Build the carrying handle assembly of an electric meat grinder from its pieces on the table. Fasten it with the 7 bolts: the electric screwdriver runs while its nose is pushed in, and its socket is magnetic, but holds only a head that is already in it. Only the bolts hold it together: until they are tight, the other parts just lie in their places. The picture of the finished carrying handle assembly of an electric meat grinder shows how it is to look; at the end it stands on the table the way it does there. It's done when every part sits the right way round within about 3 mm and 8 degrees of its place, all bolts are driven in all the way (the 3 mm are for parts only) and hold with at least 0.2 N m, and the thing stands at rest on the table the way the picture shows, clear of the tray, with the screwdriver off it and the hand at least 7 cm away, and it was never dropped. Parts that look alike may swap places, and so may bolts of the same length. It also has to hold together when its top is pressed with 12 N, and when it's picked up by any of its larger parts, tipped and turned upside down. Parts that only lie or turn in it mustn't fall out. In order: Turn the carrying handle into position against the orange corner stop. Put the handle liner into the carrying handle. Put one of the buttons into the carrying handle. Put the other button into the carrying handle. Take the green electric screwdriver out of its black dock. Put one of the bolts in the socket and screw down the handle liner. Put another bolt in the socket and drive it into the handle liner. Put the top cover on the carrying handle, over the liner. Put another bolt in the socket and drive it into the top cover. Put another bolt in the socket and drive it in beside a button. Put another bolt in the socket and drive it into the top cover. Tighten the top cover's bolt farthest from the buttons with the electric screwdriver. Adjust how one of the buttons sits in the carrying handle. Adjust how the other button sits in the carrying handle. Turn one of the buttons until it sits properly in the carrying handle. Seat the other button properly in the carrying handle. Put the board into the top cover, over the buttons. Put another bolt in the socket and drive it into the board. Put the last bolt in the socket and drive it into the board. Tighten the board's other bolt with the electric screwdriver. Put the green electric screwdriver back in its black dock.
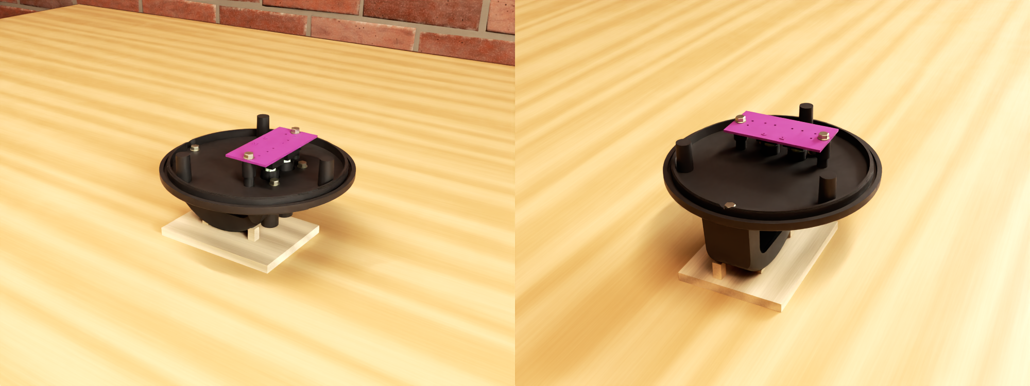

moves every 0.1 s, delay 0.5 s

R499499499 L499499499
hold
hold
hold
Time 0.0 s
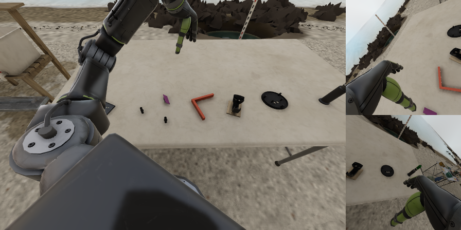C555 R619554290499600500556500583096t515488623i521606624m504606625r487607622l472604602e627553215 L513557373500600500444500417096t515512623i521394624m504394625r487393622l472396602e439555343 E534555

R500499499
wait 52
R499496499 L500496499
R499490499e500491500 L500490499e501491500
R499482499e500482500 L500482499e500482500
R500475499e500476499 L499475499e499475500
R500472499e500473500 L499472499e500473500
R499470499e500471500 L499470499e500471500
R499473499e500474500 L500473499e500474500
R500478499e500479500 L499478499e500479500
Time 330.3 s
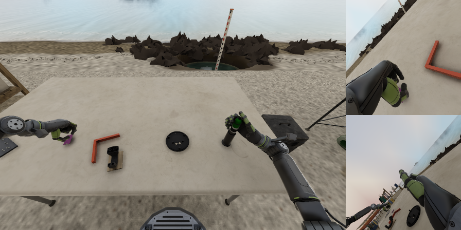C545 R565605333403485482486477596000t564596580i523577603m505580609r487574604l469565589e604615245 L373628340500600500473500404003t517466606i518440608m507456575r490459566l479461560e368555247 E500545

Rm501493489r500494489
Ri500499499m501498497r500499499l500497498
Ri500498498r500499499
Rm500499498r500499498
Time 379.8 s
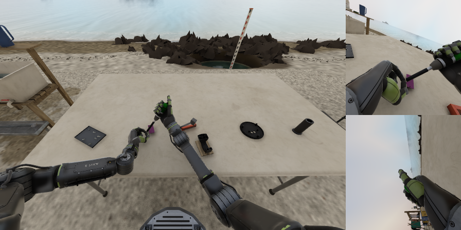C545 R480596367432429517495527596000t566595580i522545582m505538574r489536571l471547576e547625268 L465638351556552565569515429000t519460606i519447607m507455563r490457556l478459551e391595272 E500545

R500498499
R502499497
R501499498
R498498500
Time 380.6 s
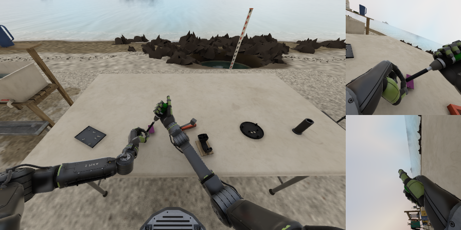C545 R479596366431429517495527596000t566595580i522545582m505538574r489535570l471547576e547625268 L465638351556552564569515429000t518460606i519447607m507455563r490457556l478459551e391595272 E500545

R499498499
R501498497
R501499496
R499499498
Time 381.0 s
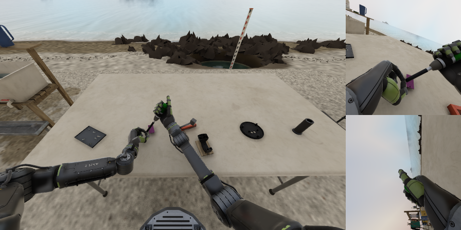C545 R479596366431429516496527596000t566595580i522545582m505538574r489535570l471547576e547625268 L465638351556552565569515429000t518460606i519447607m507455563r490457556l478459551e391595272 E500545

R498500498
R497501497
hold
R498501496
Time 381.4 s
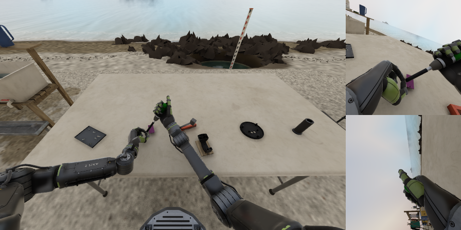C545 R479595366431429516496527596000t566595580i522545582m505538574r489535570l471547576e547625268 L465638351556552565569515429000t518460606i519447607m507455563r490457556l478459551e391595272 E500545

R498501496
R498502497
R498502497
R497502497
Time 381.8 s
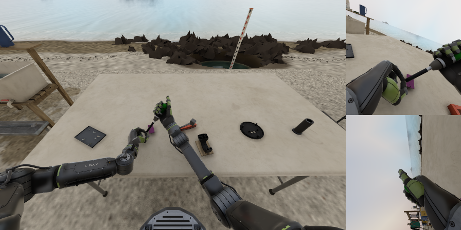C545 R478596366431430516496526596000t566595580i522545582m505538574r489535570l471547576e546625268 L465638351556552565569514429000t518460606i519447607m507455563r490457556l478459551e391595272 E500545

R498502497
hold
Lt502496498
hold
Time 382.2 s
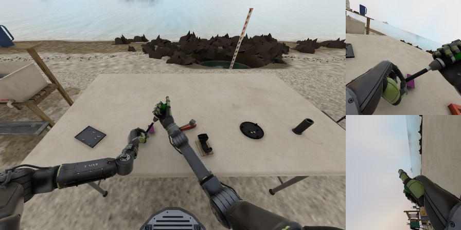C545 R478596365431430516496526596000t566594580i522545582m505538574r489535570l471547576e546625267 L465638351555553564569514429000t517460605i519447607m507455563r490457556l478459551e391595272 E500545

R500500499
R501500500
R502499501
R503499501
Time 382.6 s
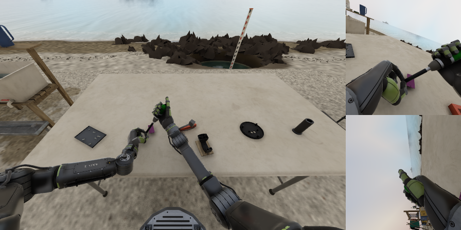C545 R477597365431430516496526596000t566594580i522545582m505538574r489535570l471547576e546625267 L465638351555553564569514429000t517460605i519447607m507455563r490457556l478459551e391595272 E500545

R504498501
R503497500499501501500
R503496500
hold
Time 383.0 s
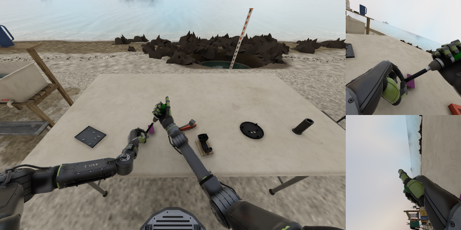C545 R478596366431430516496526596000t566594580i522545582m505538574r489535570l471547576e546625268 L465638351556553564569514429000t517460605i519447607m507455563r490457556l478459551e391595272 E500545

R502497500
hold
hold
hold
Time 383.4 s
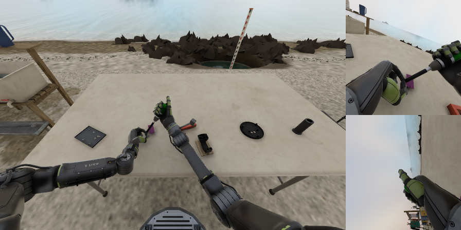C545 R479596366431430517496527596000t566595580i522545582m505538574r489535570l471547576e547625268 L465638351556552565569515429000t518460605i519447607m507455563r490457556l478459551e391595272 E500545

hold
hold
R501497499
R501496499
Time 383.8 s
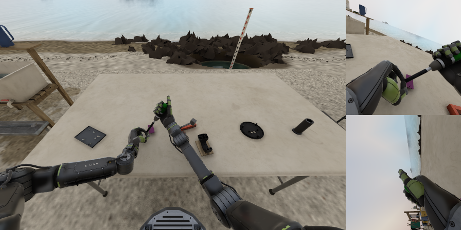C545 R479596367431429517496527596000t566595580i522545582m505538574r489535570l471547576e547625268 L466637351556552565569515429000t518460605i519447607m507455563r490457556l478459551e391595272 E500545

hold
hold
Li501505497
hold
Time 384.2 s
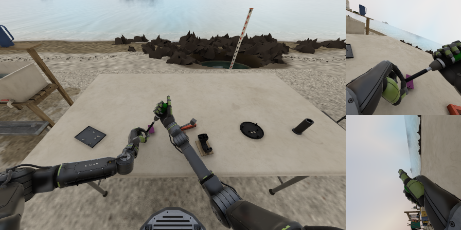C545 R479596367431429517496527596000t566595580i522545582m505538574r489535570l471547576e546625268 L465637351556552565569515429000t518460605i519447607m507455563r490457556l478459551e391595272 E500545

hold
hold
hold
hold
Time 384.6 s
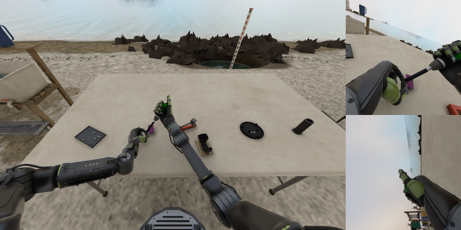C545 R479595367431429517496527596000t566595580i522545582m505538574r489535570l471547576e547625268 L465637351556552565569515429000t519460605i519447607m507455563r490457556l478459551e391595272 E500545

hold
hold
Lt499495498
hold
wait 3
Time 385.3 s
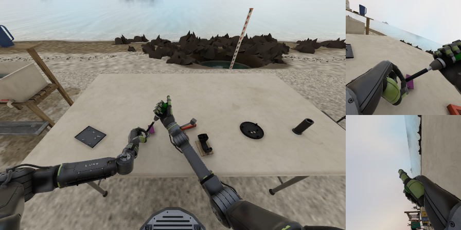C545 R479595367432429517496527596000t566595580i522545582m505538574r489535570l471547576e546625268 L465637351556552565569515429000t519460606i519447607m507455563r490457556l478459551e391595272 E500545

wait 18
Lt499496498
Lt500498499i501502498
Lt500501500i500499500
Lt500503500i499497500
R501498499 Lt500505500i499495500
Lt500508500i499491500m500501504r500502502l500501501
Lt499506501m500502507r500503504l501502505
Li499496501m500502507r500502506l501501504
Lm500500506l501502504
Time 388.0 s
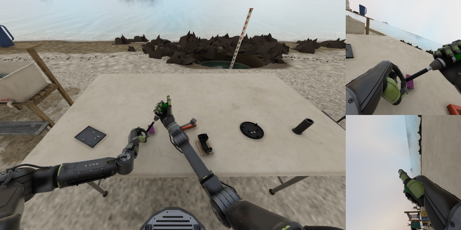C545 R479595367431429517496527596000t566595580i522545582m505538574r489535570l471547576e547625268 L465638351556552565569515429000t519460606i519446607m507455563r490457556l478459551e391595272 E500545

Lm500499505l501501504
Lr500500502l500500504
Lr500500502
Lr500500502
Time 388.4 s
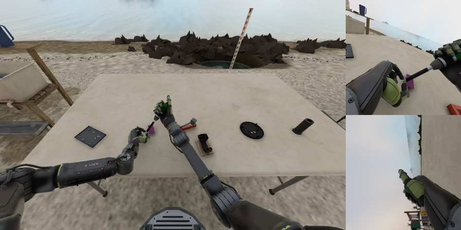C545 R479595367432429517496527596000t566595580i522545582m505538574r489535570l471547576e547625268 L465638351556552565569515429005t518468606i518438607m507457568r490460559l478460554e391595272 E500545

Lr500500502
Lr500500502
hold
hold
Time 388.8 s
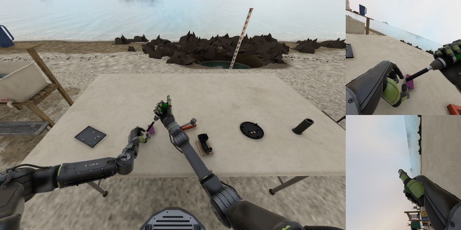C545 R479595367432429517496527596000t566595580i522545582m505538574r489535570l471547576e547625268 L465638351556552565569515429007t518468607i518437608m507456573r490460563l479461558e391595272 E500545

hold
hold
hold
hold
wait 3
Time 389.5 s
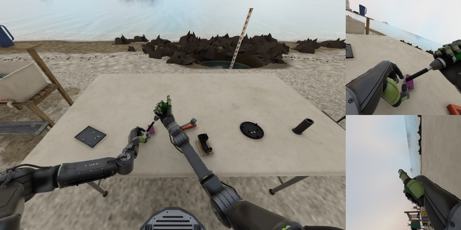C545 R479595367432429517496527596000t566595580i522545582m505538574r489535570l471547576e547625268 L465638351556552565569515429007t518469607i518437608m507456574r490460566l478461559e391595272 E500545

hold
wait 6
R502497500
R503494501
R505490503
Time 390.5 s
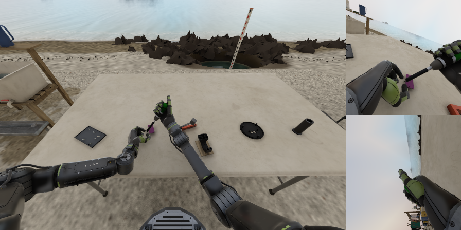C545 R479595367432429517496527596000t566595580i522545582m505538574r489535570l471547576e547625268 L465638351556552565569515429007t518469607i518437608m507456574r490460566l478461559e391595272 E500545

R508486504 L501498499
R511478505 L501496499
R513473504500500499500 L503493499500501501500e499502496
R516473500502501497500 L508488495498504504500
R522479494504503495500e519502498 L517486490495508508500
R528488485506505491500 L529490486492513514500
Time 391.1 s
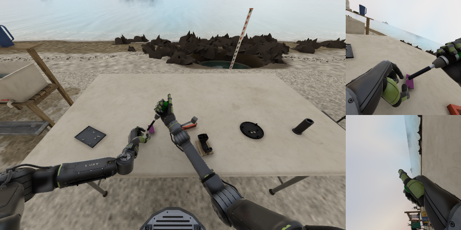C545 R481592368432429517496527596000t566595580i522545582m505538574r489535570l471547576e549624269 L465638351556552564569515429007t518469607i518437608m507456574r490460566l478461559e391595272 E500545

R533496479507507487500e531508481 L539495482491517519500
R536499475508508486500 L545498479491520522500
R537500474508508485500 L546500477492521523500
R537500473507508484500 L545502476495521524500
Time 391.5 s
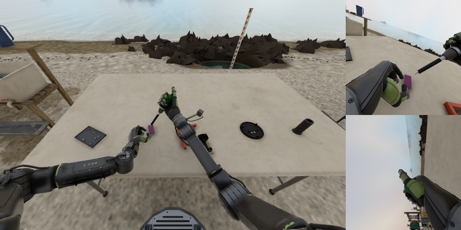C546 R487582369429432518500525597000t566595580i522545582m505538574r489535570l471547576e554624270 L468634350557558558562516423007t518468607i518437608m507456574r490460566l478461559e388594274 E500545

R537500473507508484500 L545503476497520525500e537494533
R536499473507508484500 L545503475499520525500
R535498474506508484500 L545502474502521524500e547494531
R534499474505507484500 L545503473504521523500
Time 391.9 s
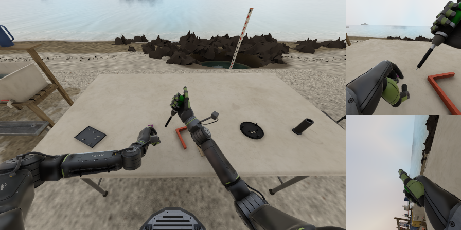C545 R502582359418446519514513598000t566595580i522545582m505538574r489535570l471547576e572626262 L486634340548580535534520408007t518468607i518437608m507456574r490460566l478461559e398591284 E500545

R531500475504506485500 L544503475505521519500
R524503480504505488500 L543504476504522513500e541495514
R516506486503504492500 L538505478503521507500
R507508493501502496500 L527507484502517502500
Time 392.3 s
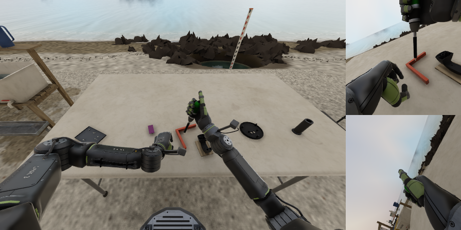C545 R516582349410465526528499596000t566595580i522545582m505538574r489535570l471547576e592621253 L504636330524594523496524403007t518468607i518437608m507456574r490460566l478461559e414588298 E500545

R501508497 L515509490500511500500
R499507499500500499500 L506508495
L501505498
R499501499 L500502498500501500500
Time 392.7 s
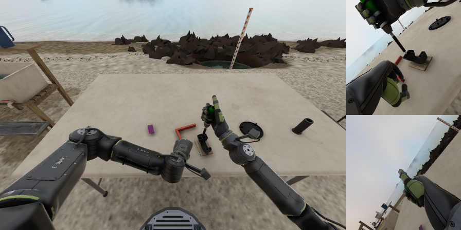C545 R527584341407479531534488593000t566595580i522545582m505538574r489535570l471547576e603614243 L521637320511597524461526412007t518468607i518437608m507456574r490460566l478461559e432586305 E500545

R499499499
hold
hold
hold
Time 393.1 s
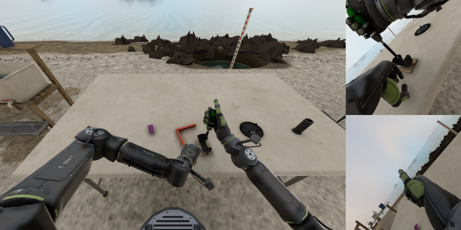C545 R528587340407481532534488593000t566595580i522545582m505538574r489535570l471547576e602616240 L526641318513597522452526416007t518468607i518437608m507456574r490460566l478461559e434588305 E500545

hold
L499497499
L499494499e500495503
L499492499
L499492499
L499494500
R499499499
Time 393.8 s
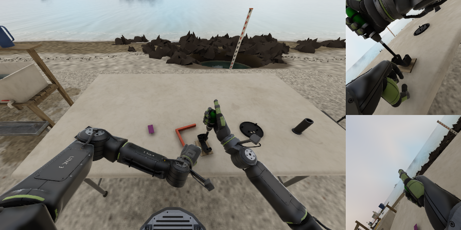C545 R528587340407481532534488593000t566595580i522545582m505538574r489535570l471547576e601616240 L526641317513597522451526416007t518468607i518437608m507456574r490460566l478461559e434588305 E500545

L499498499
hold
hold
hold
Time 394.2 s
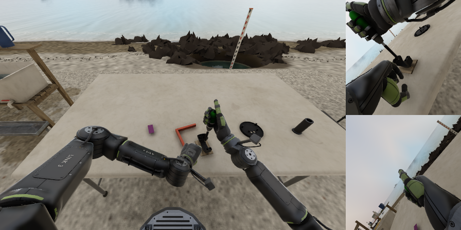C545 R528587340407481532534488593000t566595580i522545582m505538574r489535570l471547576e601616240 L526638317513597522451526416007t518468607i518437608m507456574r490460566l478461559e434586306 E500545

Lt501497500i500498501
Lt507485500i500487511m500501498r500500499
Lt511470494i505472516m500503495r500501497l500501499
Lt513463490i507463511m499501494
Lt508469488i510470503m499502493r500502495l500501497
Lt504485494i507482498m499501495
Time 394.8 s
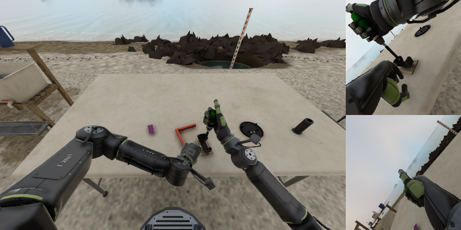C545 R528587340407481532534488593000t566595580i522545582m505538574r489535570l471547576e601616240 L526638318513597522451526416006t518468607i518437608m507456574r490460566l478461559e434585306 E500545

Lt502492496i504492498r500501497
Lt501495497l500500499
Lt500496498r500500498
Lt500498499r500500499l500501499
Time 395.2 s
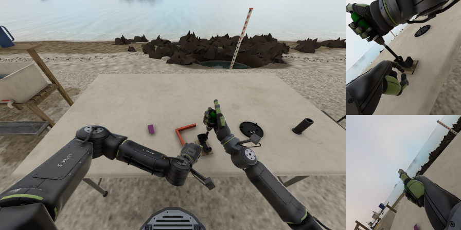C545 R528587340407481532534488593000t566595580i522545582m505538574r489535570l471547576e601616240 L526638317513597522451526416000t531431599i524398624m506458567r490461563l478462558e434585306 E500545

hold
hold
hold
hold
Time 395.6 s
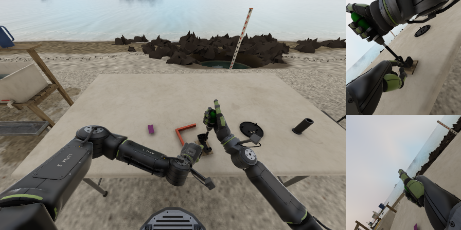C545 R528587340407481532534488593000t566595580i522545582m505538574r489535570l471547576e601616240 L526638317513597522451526416000t533422595i528391622m505459564r490462559l478462556e434585306 E500545

hold
hold
hold
hold
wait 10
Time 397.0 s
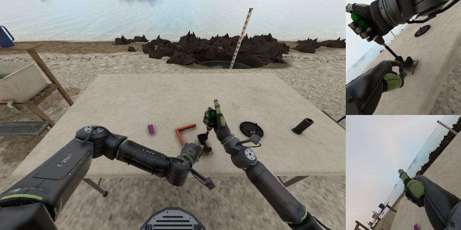C545 R528587340407481532534488593000t566595580i522545582m505538574r489535570l471547576e601616240 L526638317513597522451526416000t533422594i528391622m505459564r490462559l478463555e434585306 E500545

hold
hold
hold
hold
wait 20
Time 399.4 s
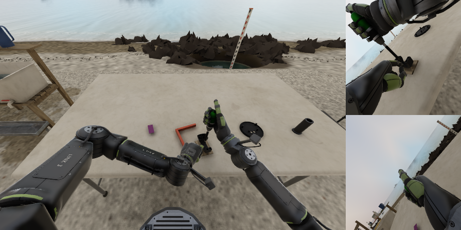C545 R528587340407481532534488593000t566595580i522545582m505538574r489535570l471547576e601616240 L526638317513597522451526416000t533422594i528391622m505459564r490462559l478463555e434585306 E500545

hold
hold
hold
hold
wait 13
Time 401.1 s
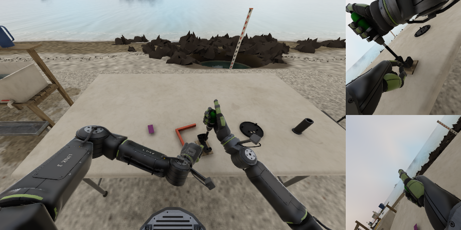C545 R528587340407481532534488593000t566595580i522545582m505538574r489535570l471547576e601616240 L526638317513597522451526416000t533422594i528391622m505459564r490462559l478463555e434585306 E500545

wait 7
L499500499
R499500499501500499500 L499503499
R499502499501500498500 L499506499
R498504499 L499509500
R499505499 L499511499500499499500
R499506499 L499511499
R499507499 L499510499e501503498
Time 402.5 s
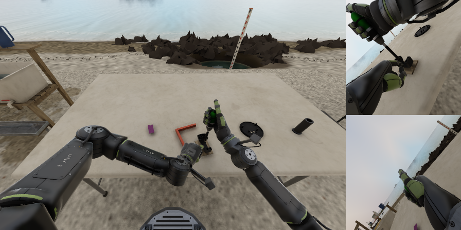C545 R528588340407481532534487593000t566595580i522545582m505538574r489535570l471547576e601617239 L526639317513597522451526416000t533422594i528391622m505459564r490462559l478463555e434586306 E500545

R499507499 L498509499
R499506499 L499507498
R498506499 L498506497
R498504499 L498505497
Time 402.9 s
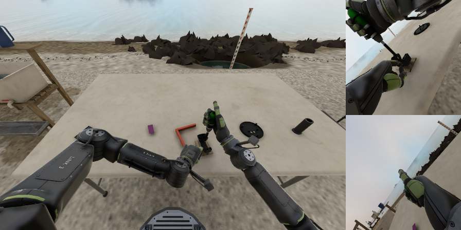C545 R527590340407482532534487593000t566595580i522545582m505538574r489535570l471547576e598619238 L526643317513597522452526416000t533422594i528391622m505459564r490462559l478463555e434589304 E500545

R499501499 L498505497i501501500
R500500499 L498505498i501503501
Li501505502
Li501505502
